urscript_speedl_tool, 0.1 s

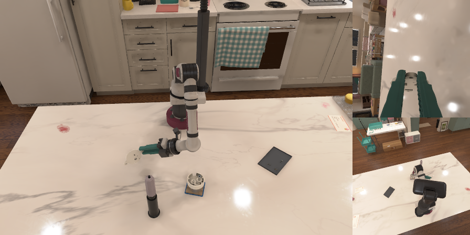R -162 867 812, -88 40 26, 42 91 0, 17. Camera 964, -1 64 77, 100 2 0

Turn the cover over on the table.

speedl(in_tool([0.024, 0.006, -0.015, 0.21, 0.03, -0.91]), a=5)
rq_move(218)
